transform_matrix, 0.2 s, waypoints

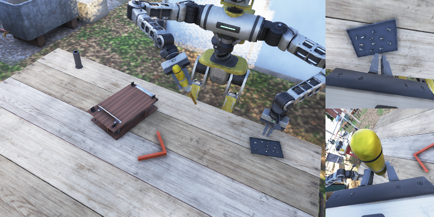R 514 -50 300, 48 71 -52, 51 -71 -49, 34. L 368 344 60, 0 0 -100, -12 -99 0, 9. Base. Camera 1273 182 921, -66 -28 -70, -44 90 6
right matrix: 0.714 0.509 0.480 0.514 0.031 -0.708 0.705 -0.050 0.699 -0.489 -0.522 0.300; gripper: 0.034
left matrix: 0.993 -0.118 0.003 0.368 -0.118 -0.993 0.001 0.344 0.003 -0.002 -1.000 0.060; gripper: 0.009
base: 0.000 0.000 0.000

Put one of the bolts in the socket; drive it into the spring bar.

right matrix: 0.722 0.496 0.482 0.513 0.027 -0.716 0.697 -0.050 0.692 -0.490 -0.530 0.300; gripper: 0.024
left matrix: 0.900 -0.436 0.003 0.375 -0.436 -0.900 0.000 0.339 0.003 -0.002 -1.000 0.066
